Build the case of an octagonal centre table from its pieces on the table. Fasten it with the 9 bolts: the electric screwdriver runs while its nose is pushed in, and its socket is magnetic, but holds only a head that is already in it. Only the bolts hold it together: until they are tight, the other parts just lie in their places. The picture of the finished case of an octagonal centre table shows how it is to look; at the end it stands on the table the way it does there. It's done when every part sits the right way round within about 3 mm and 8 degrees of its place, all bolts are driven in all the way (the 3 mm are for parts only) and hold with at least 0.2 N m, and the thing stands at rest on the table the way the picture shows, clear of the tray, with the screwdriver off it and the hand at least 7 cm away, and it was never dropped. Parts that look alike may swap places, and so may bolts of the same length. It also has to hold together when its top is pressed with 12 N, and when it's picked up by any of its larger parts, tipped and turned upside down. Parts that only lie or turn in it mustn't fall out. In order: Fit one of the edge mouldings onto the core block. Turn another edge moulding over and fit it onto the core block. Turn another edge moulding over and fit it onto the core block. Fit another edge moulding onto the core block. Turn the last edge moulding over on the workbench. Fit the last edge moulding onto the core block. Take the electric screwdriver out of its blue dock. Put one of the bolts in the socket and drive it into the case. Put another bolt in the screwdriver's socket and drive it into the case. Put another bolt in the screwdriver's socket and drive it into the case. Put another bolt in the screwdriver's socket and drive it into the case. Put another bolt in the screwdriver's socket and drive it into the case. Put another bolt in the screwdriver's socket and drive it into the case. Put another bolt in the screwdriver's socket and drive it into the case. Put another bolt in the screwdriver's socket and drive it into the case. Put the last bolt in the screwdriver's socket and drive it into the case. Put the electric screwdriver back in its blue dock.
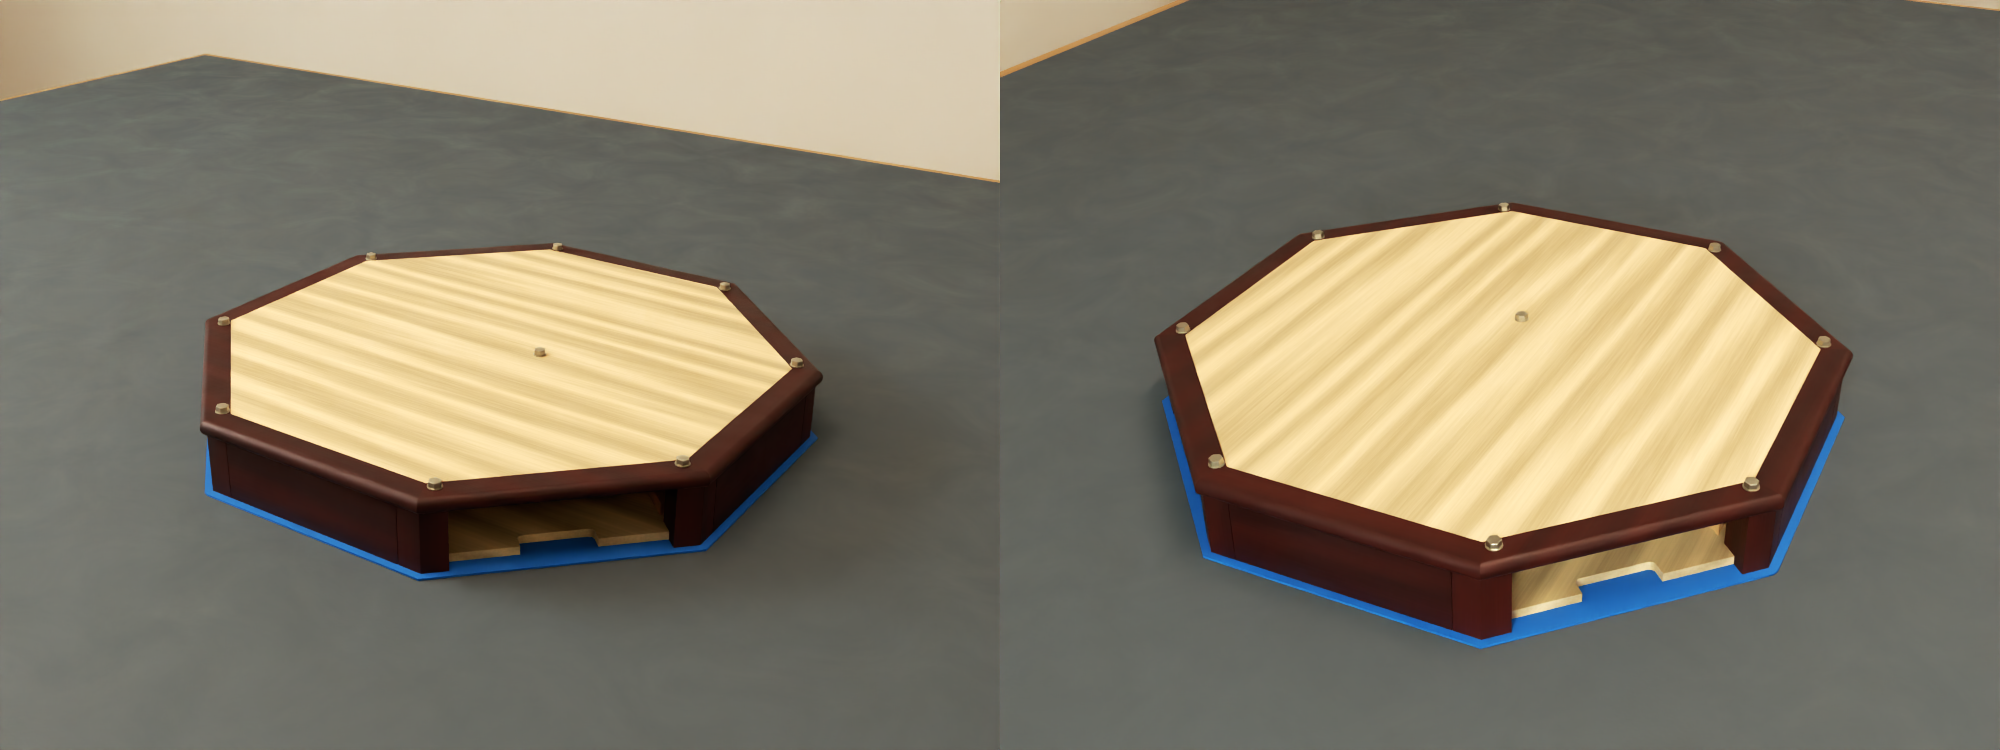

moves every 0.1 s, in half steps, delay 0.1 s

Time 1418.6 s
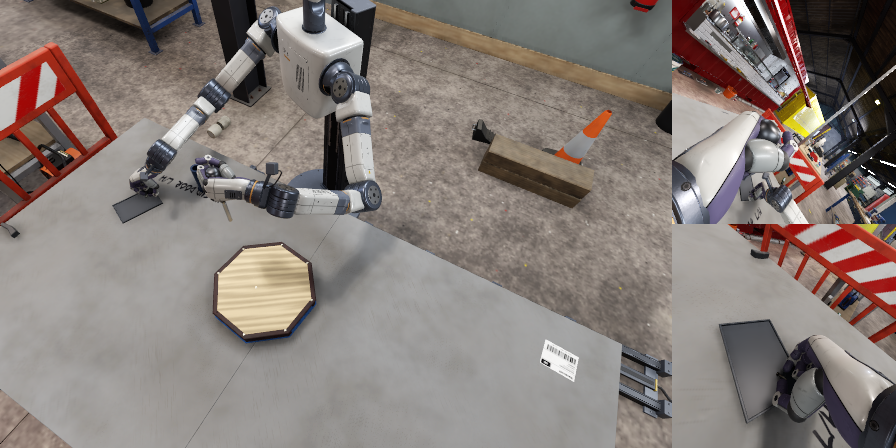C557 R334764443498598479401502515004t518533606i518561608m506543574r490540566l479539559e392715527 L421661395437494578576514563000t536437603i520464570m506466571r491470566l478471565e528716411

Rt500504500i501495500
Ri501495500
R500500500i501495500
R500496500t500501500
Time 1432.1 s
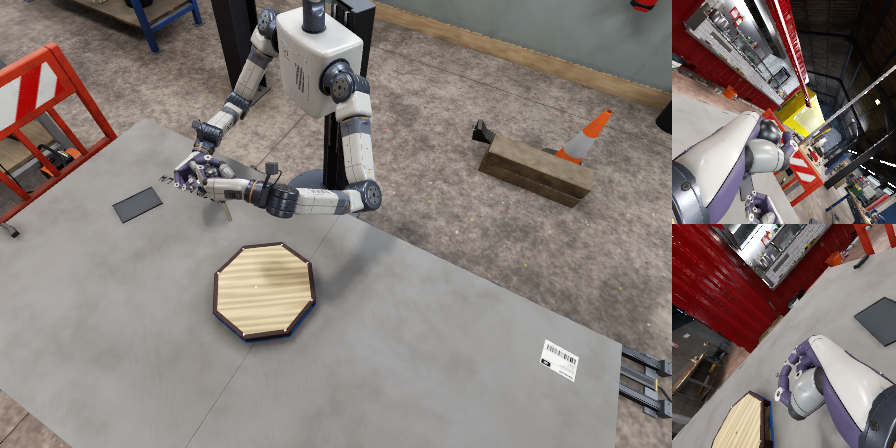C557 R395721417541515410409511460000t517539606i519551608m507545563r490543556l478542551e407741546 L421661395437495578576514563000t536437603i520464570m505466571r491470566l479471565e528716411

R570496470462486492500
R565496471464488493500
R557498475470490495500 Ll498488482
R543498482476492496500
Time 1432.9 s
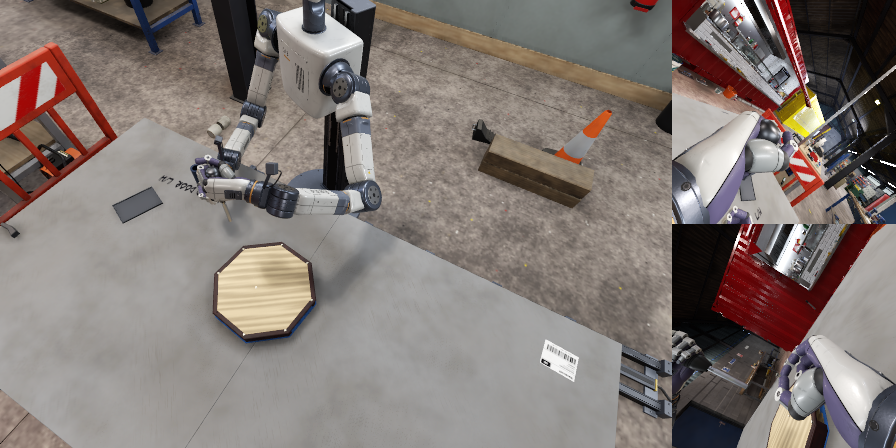C557 R415719408552481417415500447000t517539606i519551608m507545563r490543556l478542551e422746540 L421661395437494578576514563000t536437603i520464570m506466571r491470566l478471565e528716411

hold
hold
hold
Lm499490485
hold
hold
Ll500488481
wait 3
Lm500490485
L497490505500502500500
L494474513500504500500e495484489
L486458529498508499500
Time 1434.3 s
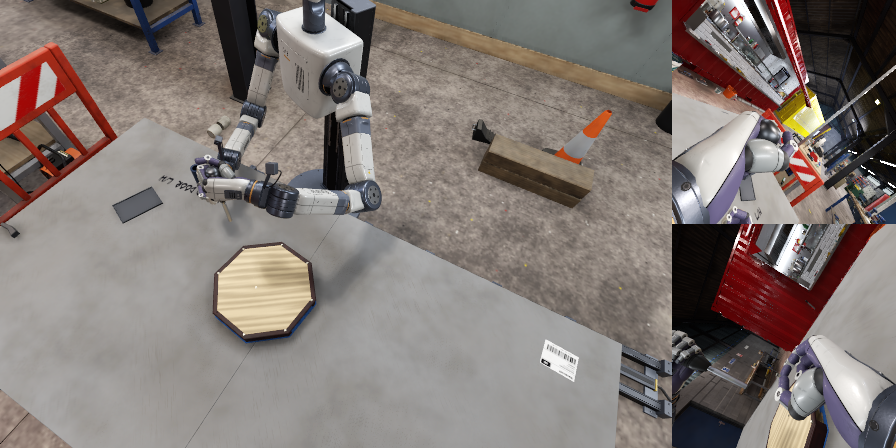C557 R415719408552481417415500447000t517539606i519551608m507545563r490543556l478542551e422746540 L421661395437494578577514563000t536437603i520464570m505466571r491470566l479471565e528716411

L477448550498512499500
L467456569498516499500
L460470579498516499500
R500500500 L457484584498516499500
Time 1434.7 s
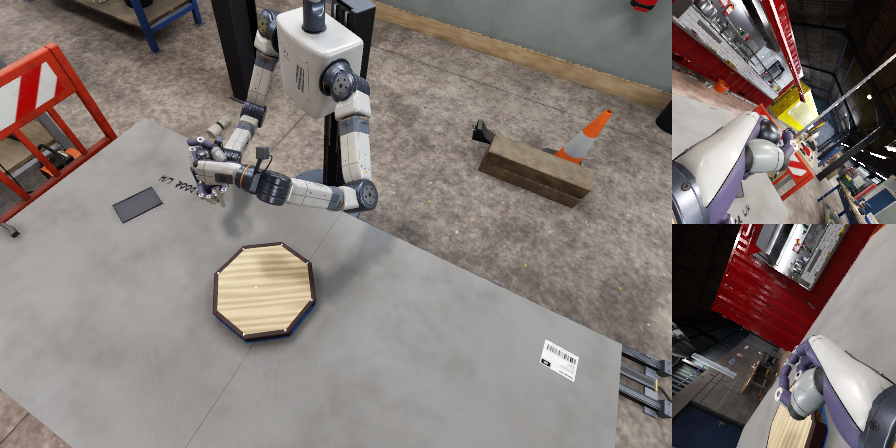C557 R415719408552481417415500447000t517539606i519551608m507545563r490543556l478542551e422746540 L417652404444494582581514557000t536437603i520464570m505466571r491470566l479471565e523712408

L460488584500514500500i502492487
L466492573500512500500
L474494555498510499500l499488482e477498499
L484496535
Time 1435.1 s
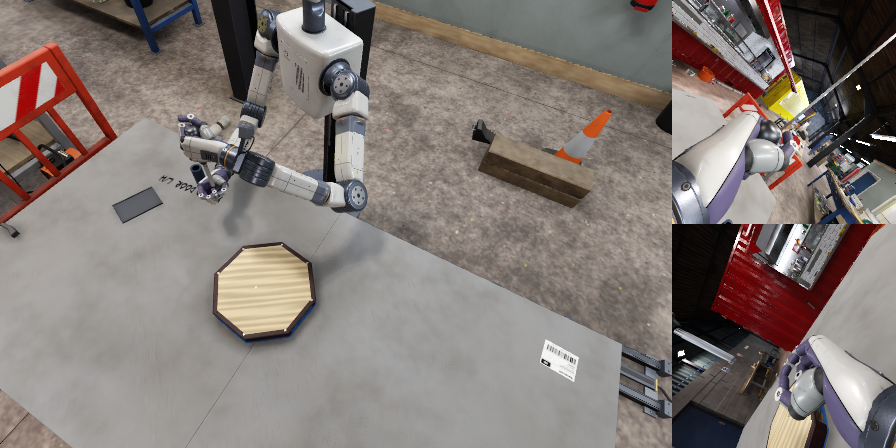C557 R415719408552481417415500447000t517539606i519551608m507545563r490543556l478542551e422746540 L409650420452494588586514548000t536437603i520464570m505466571r491470566l479471565e515712407

hold
L499498504m501490485
hold
hold
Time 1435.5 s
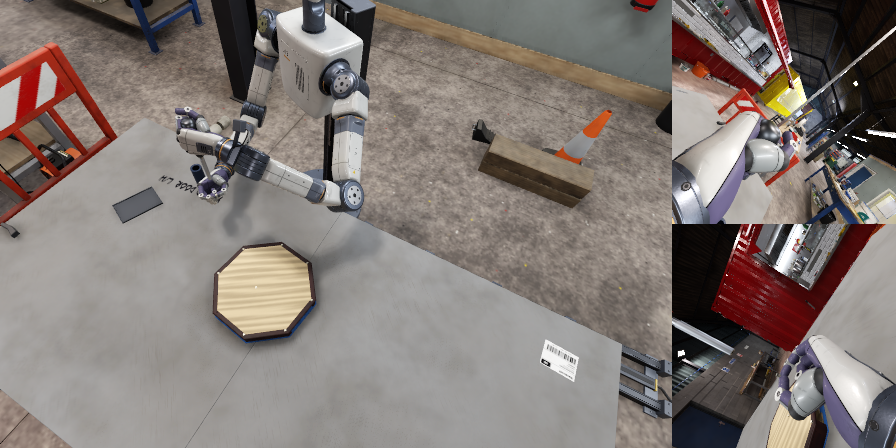C557 R415719408552481417415500447000t517539606i519551608m507545563r490543556l478542551e422746540 L407650425454494589588514546000t536437603i520464570m506466570r491470566l479471565e513711407

Li501491487
Rt501503499
Lm500490485
hold
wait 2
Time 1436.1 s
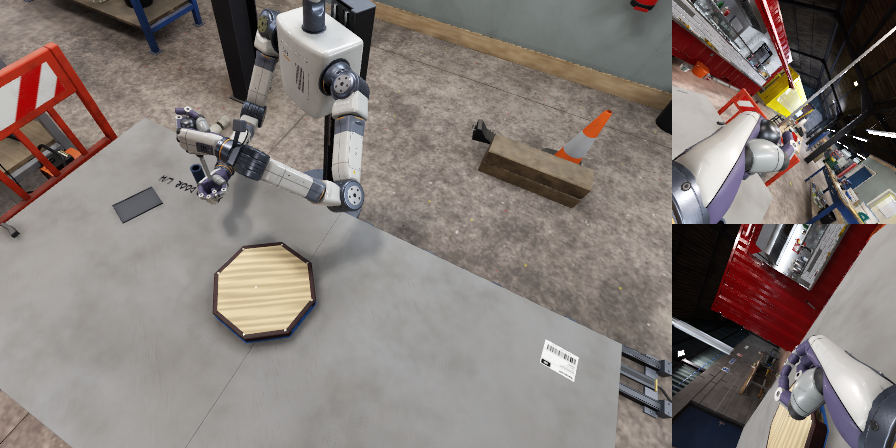C557 R415719408552481417415500447000t518539606i519551608m507545563r490543556l478542551e422746540 L407650425454494589588514546000t536437602i520464570m506466570r491470566l479471565e513711407

Ll498488482
Li501491487m499490485
hold
hold
hold
hold
hold
Ll499488481
hold
hold
hold
Lm500489486
Ll500488481
Li500491487
hold
hold
Lr498489488
Lm500490485
Li501491487
hold
hold
hold
Lr499489489
hold
hold
Lm501490485
Ll499488482
hold
Li502492487
hold
hold
Lm500490484
hold
hold
hold
Li501491487m499490485
hold
hold
hold
hold
hold
Ll498488481
hold
Li501491487
hold
hold
Lm500490485
Ll499488482
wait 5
Ll500488481
hold
Lm501490484
hold
Rt500503499
hold
hold
Lm500490485
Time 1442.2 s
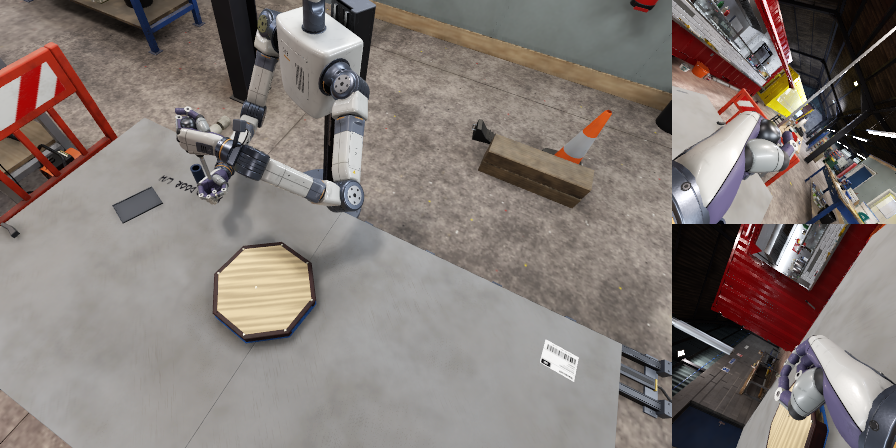C557 R415719408552481417415500447000t518539606i519551608m507545563r490543556l478542551e422746540 L407650425454494589588514546000t536437602i520464570m506466570r491470566l479471565e513711407

Ri501495496
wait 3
Lm499490485
L500500500499502502500i500491487
R500500500498500499500 L502506501499508502500l499488482
R500500500499500497500 L506518502498520499500
L511528502498530499500
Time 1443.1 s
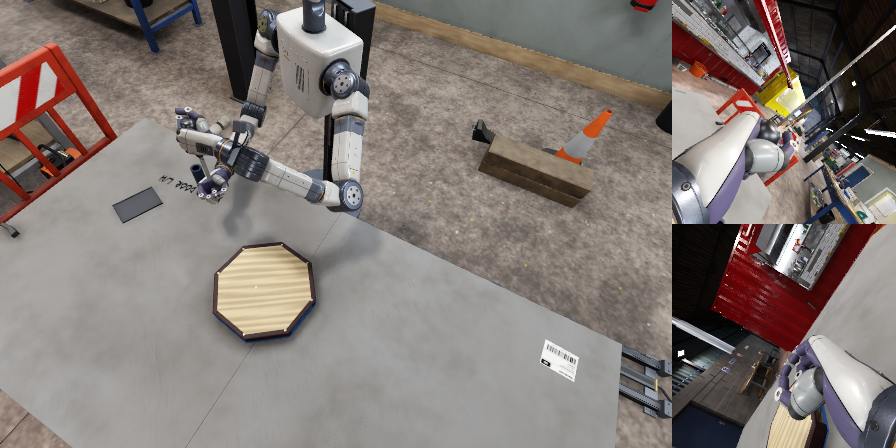C557 R415719408552481417415500447000t518539606i519551608m507545563r490543556l478542551e422746540 L407650425456494590588515544000t536437602i519464570m505466570r491470566l479471565e513712408

L513534502498534499500i501491487r498488490
R502500501 L515536503497536501500m500490485
L516536501499536502500
L516534501499536502500
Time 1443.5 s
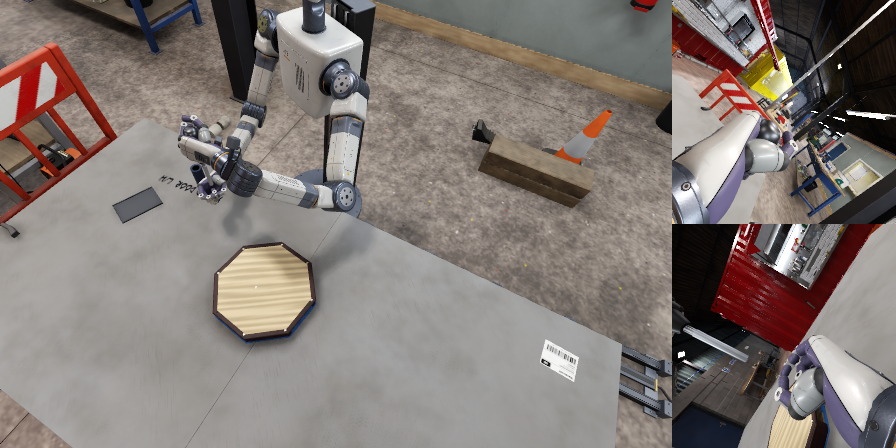C557 R415719408552480417415501447000t518539606i519551608m507545563r490543556l478542551e423746540 L411657426476494597596514524000t535437602i519464570m505466570r491470566l479471565e507715410

L514534500498536499500r499489489
L513532502497534501500
L512528503497530501500
L508520505497522501500
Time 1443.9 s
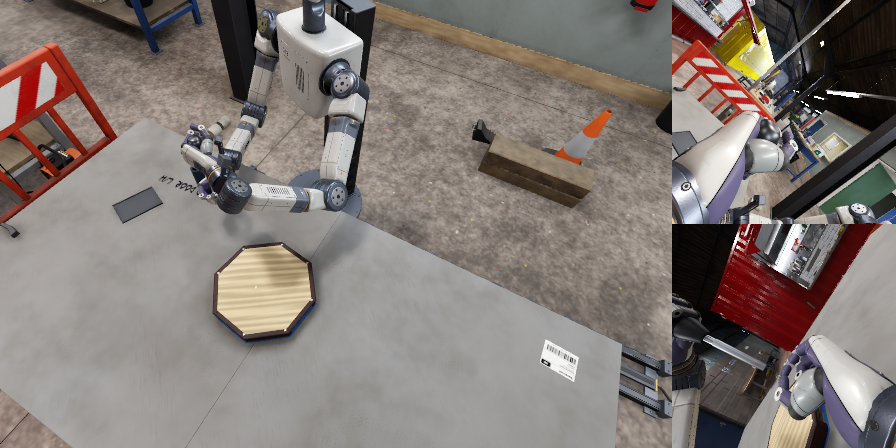C557 R415719408552480417415501447000t518539606i519551608m507545563r490543556l478542551e423746540 L415664426500494600599515501000t535437602i519464570m505466570r491470566l479471565e501716412

L505508503
Ll498488481
R500498500 Li502491487
hold
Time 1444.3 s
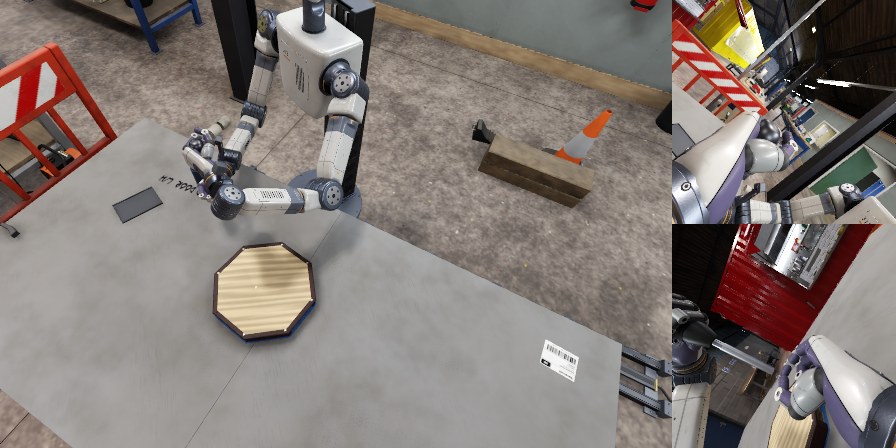C557 R415719408552480417415501447000t518539606i519551608m507545563r490543556l478542551e423746540 L417666427510494599598515491000t536437602i520464570m505466570r491470566l478471565e498716412

hold
hold
hold
Lr499489489l499488481
hold
Lm501490485
hold
hold
hold
Li501491487
Lm500490485l500488481
hold
hold
hold
Lm499490485
Ll499488481
hold
hold
hold
Lr498489488
hold
hold
hold
hold
hold
hold
Lm500489485
Lr499489489
hold
Ll498488482
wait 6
Ll499488481
hold
Lm501489486
hold
hold
hold
Li500491487m500490485l500488481
hold
R499498502
R499494502
R497492501
R498492499500498500500 Li501491487
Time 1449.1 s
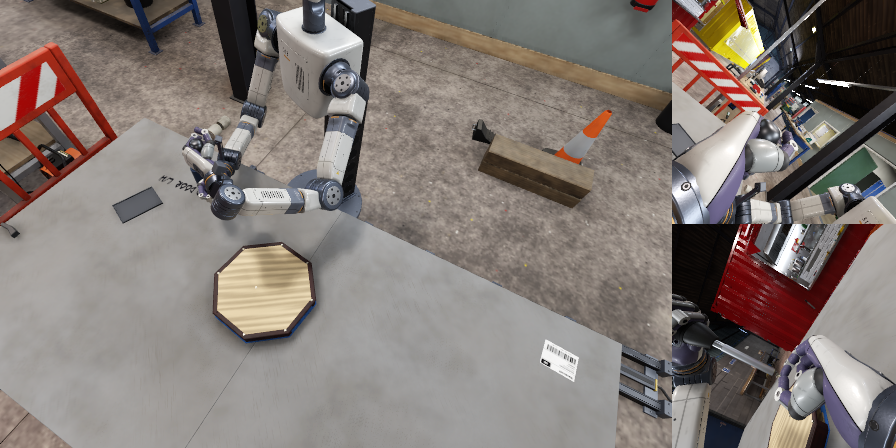C557 R415719408552480417415501447000t518539606i519551608m507545563r490543556l478542551e423746540 L416666427509494599599515491000t535437602i519464570m506465571r491470566l479471565e498716412

R500494500
R502496501 Lm499490485
R502496501 Ll499488481
hold
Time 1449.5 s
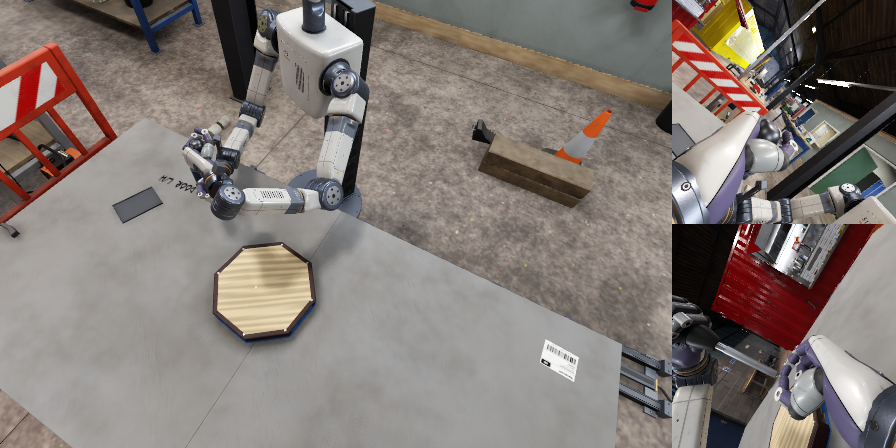C557 R414718408553480417416501446000t518539606i519551608m507545563r490543556l478542551e421745540 L416666427509494599599515491000t536437602i519464570m506465571r491470566l479471565e498716412

Re496498499
Ri501495497
Rt500504498 Lm500490485
R499498504e495500504
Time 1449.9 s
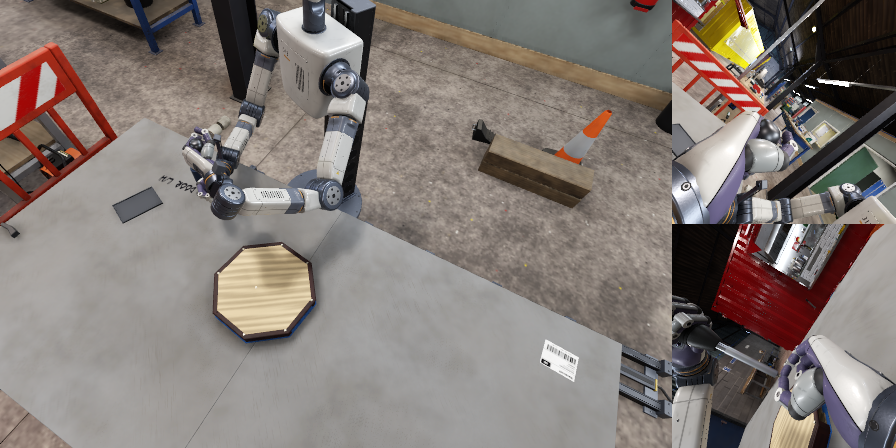C557 R415717408553480417416501446000t517538607i519551607m507545563r490543556l478542551e421745540 L416666427509495599599515491000t536437602i519464570m505465571r491470566l479471565e498715412

Rt501505497
R496500502t501505498i501497498 Li502491487
R497500498500498500500
R496500495500494500500 Lr498489490
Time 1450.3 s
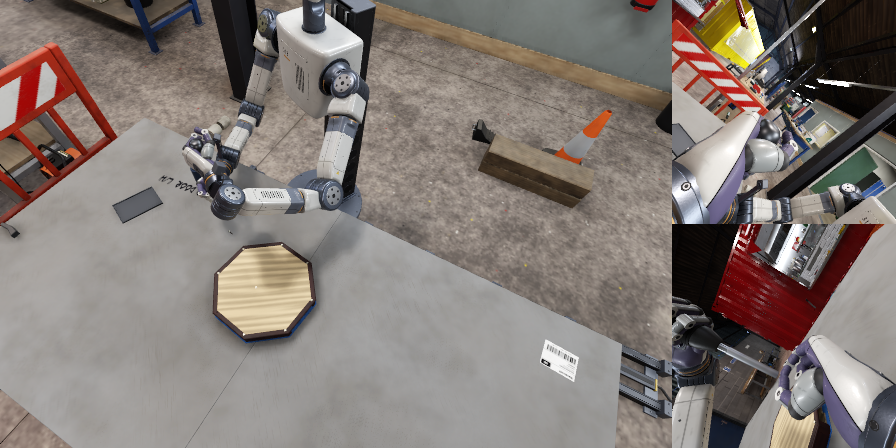C557 R414717409553480417416501446000t517540606i520550607m507545563r490543556l478542551e420745540 L416666427509494599599515491000t536437602i520464570m505465571r491470566l479471565e498716412

R501500496500490500500
R502500497500490500500
R504500498500492500500
R505500503500494500500
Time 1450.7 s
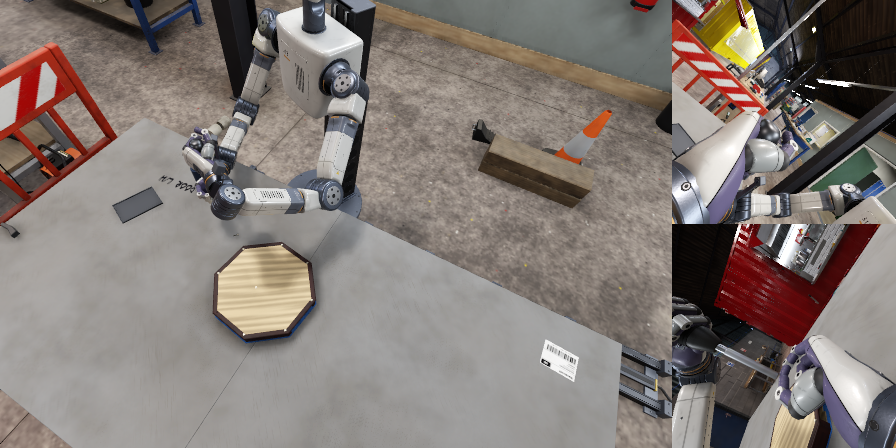C557 R414717408557480420419501442000t518540606i520550607m507545563r490543556l478542551e414742540 L416667427509494599599515491000t536437602i520464570m505465571r491470566l479471565e498716412

R504498505500500500500 Ll498488482
R502498508500508500500
R498498506500514500500e545522501
R498498503500518500500 Lr499489489
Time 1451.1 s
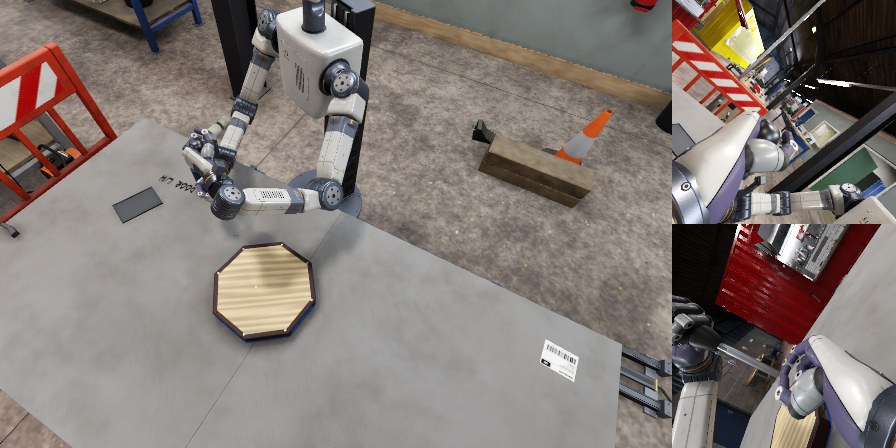C557 R415717409557480420419501442000t518540606i520550607m507545563r490543556l478542551e415743541 L416667427509494599599515491000t536437602i520464570m505465571r491470566l478471565e498716412

R497498498500520500500e560520492 Li501491488
R498500496500518500500
R501500496
R504500498500502500500 Ll499488481
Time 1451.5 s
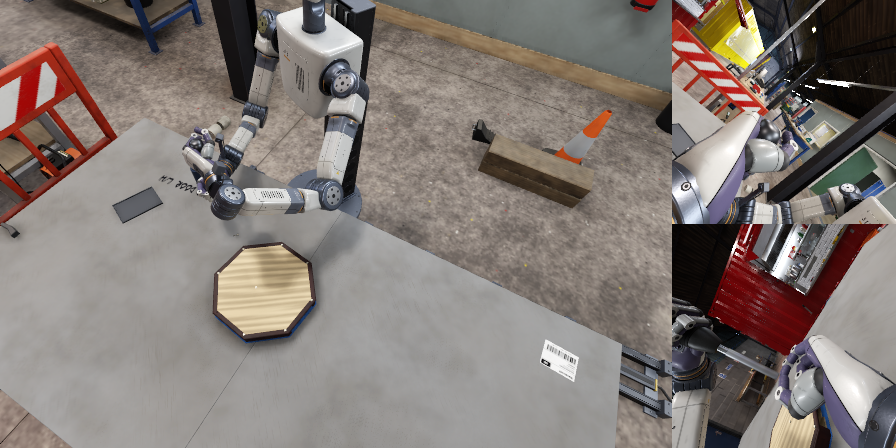C557 R414717408547480414412501452000t518540606i520550607m507545563r490543556l478542551e425747539 L416666427510494599599515491000t536437602i520464570m505465571r491470566l478471565e498716412

R503500499500492500500 Lm501490485
R502500501500484500500
R498502503500486500500
R499506502
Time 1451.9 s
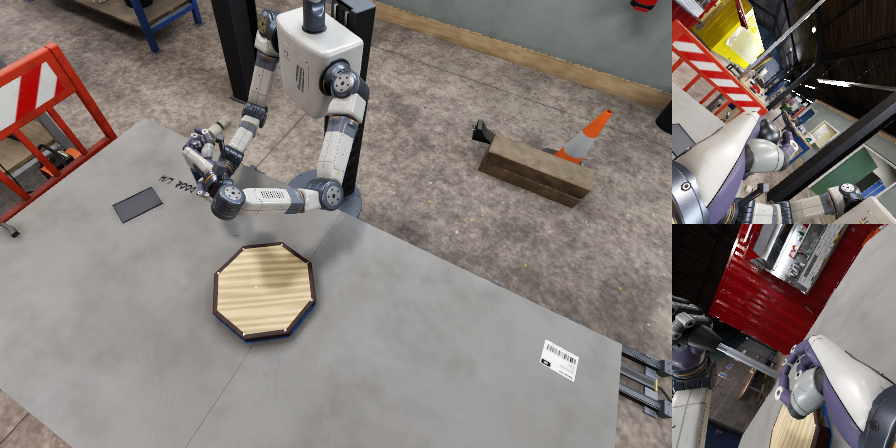C557 R415717408550480416414501449000t518540606i520550607m507545563r490543556l478542551e422746539 L417666427509494599599515491000t536437602i520464570m506465571r491470566l478471565e498716412

Ll500488481
hold
Lm500490484
R499500502
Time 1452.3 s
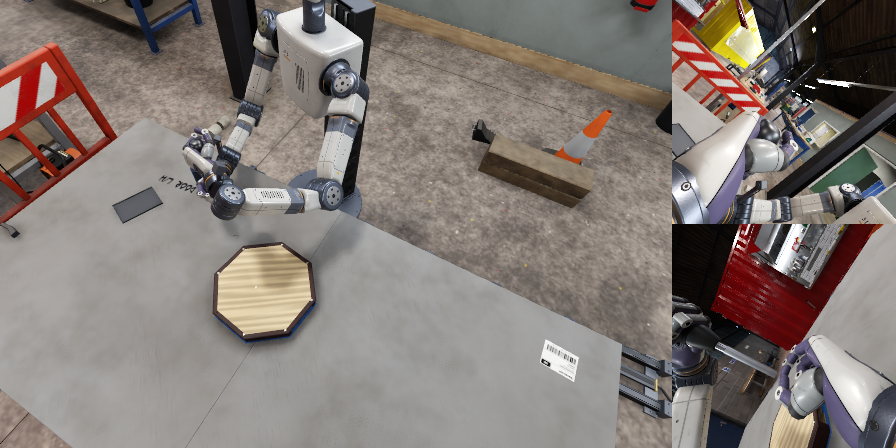C557 R415718408552480417416501446000t518540606i520550607m507545563r490543556l478542551e419745540 L417666427509494599599515491000t536437602i520464570m506465571r491470566l479471565e498716412

Li501491487
hold
Lm499489486
hold
hold
Ll499488481
hold
Lm500489487
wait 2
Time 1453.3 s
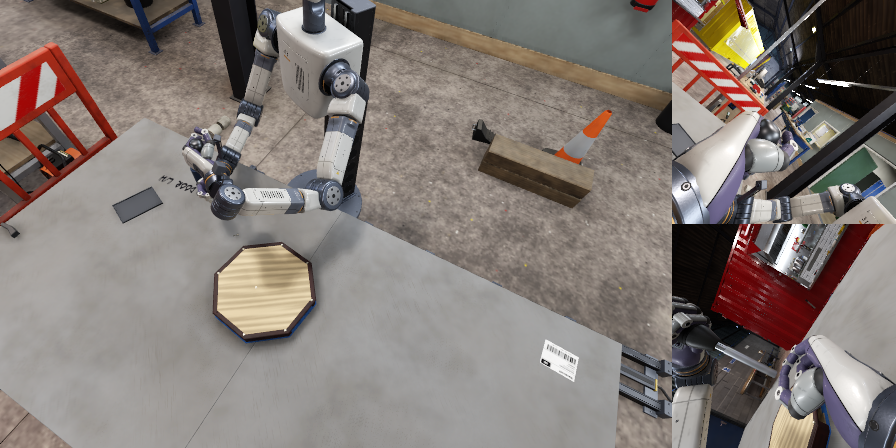C557 R414718408552480417416501446000t518540606i520550607m507545563r490543556l478542551e419745540 L416666427509494599599515491000t536437602i520464570m505466570r491470566l478471565e498716412

hold
hold
hold
hold
hold
Ll498488482
Li501492487m499489487
Lr498489488
hold
Lm500489487
hold
hold
Ll499488481
Lr499489489
hold
Lm500490486
hold
Ll500488481
hold
hold
hold
Lm500490485
Ll499488481
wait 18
Lm500490484
hold
Ll498488481
hold
hold
Lm500489486
Ll499488481
hold
hold
Lm499489487
hold
hold
hold
hold
hold
Ll500488481
Lr499489488
Lm500488488
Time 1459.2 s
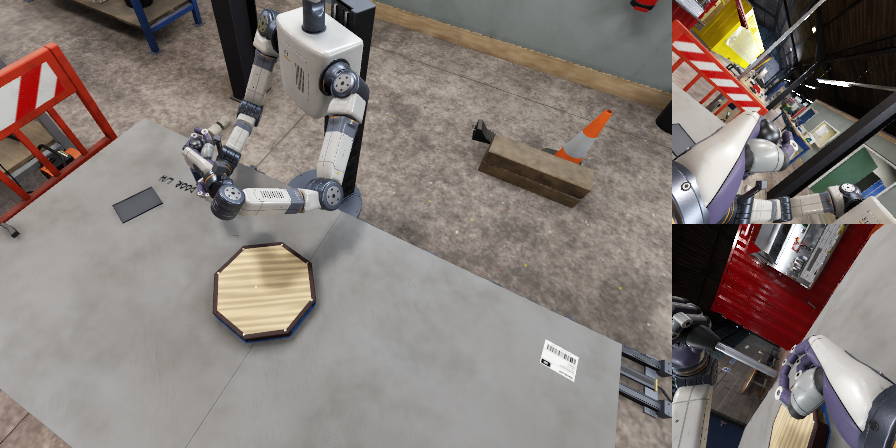C557 R414718408552480417416501446000t518540606i520550607m507545563r490543556l478542551e419745540 L416666427509494599599515491000t536437602i520464570m505466570r491470566l479471565e498716412

hold
hold
hold
hold
hold
Ll499488481
Lm500490486
Lr499489489
hold
hold
hold
hold
hold
Lm500490485
hold
hold
hold
hold
hold
Ll498489481
Lr498489489
hold
Ll499488481
hold
hold
hold
hold
hold
Lm499490485l500488481
Lr499489489
hold
hold
Lm500490485
hold
hold
hold
hold
hold
hold
hold
Ll499488481
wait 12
Lm500489486
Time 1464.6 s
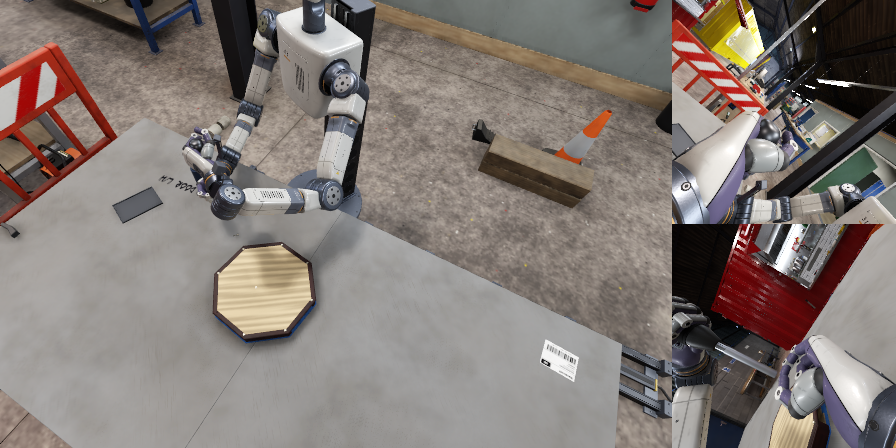C557 R414718408552480417416501446000t518540606i520550607m507545563r490543556l478542551e419745540 L416666427509494599599515491000t536437602i520464570m506466570r491470566l478471565e498716412

hold
hold
hold
hold
Lm500489487
hold
hold
hold
hold
Ll498489481
hold
Lm499488488
Ll499488481
hold
hold
hold
hold
Ll500488481
hold
Lm500490486
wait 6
Lm500490485
hold
hold
Ll499488481
hold
hold
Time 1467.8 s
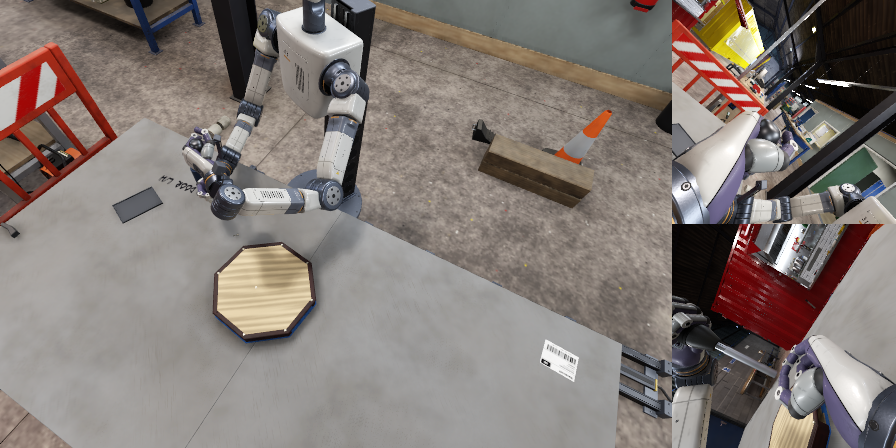C557 R414718408552480417416501446000t518540606i520550607m507545563r490543556l478542551e419745540 L416666427509494599599515491000t536437602i520464570m506466570r491470566l479471565e498716412

hold
hold
hold
hold
Lm500489487
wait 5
Li501491488
hold
Lm500488488
hold
hold
Lm499489487r498489488
